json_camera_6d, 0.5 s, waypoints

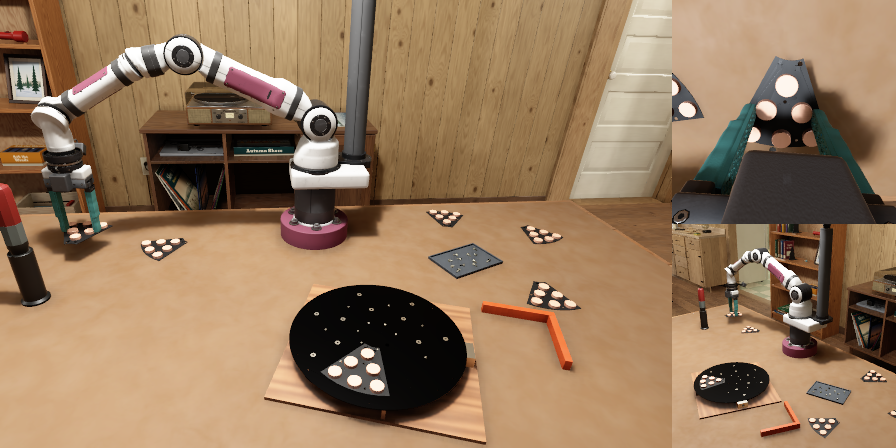R -566 4 938, -6 89 46, -100 -2 -8, 56. Camera 520, 4 -89 -46
{"arm": {"position": [-0.566, 0.004, 0.938], "rotation": [0.066, 0.462, -0.884, -0.996, -0.020, -0.084], "gripper": 0.056}}

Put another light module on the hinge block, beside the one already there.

{"arm": {"position": [-0.397, 0.038, 0.846], "rotation": [0.463, 0.422, -0.779, -0.885, 0.173, -0.433], "gripper": 0.046}}
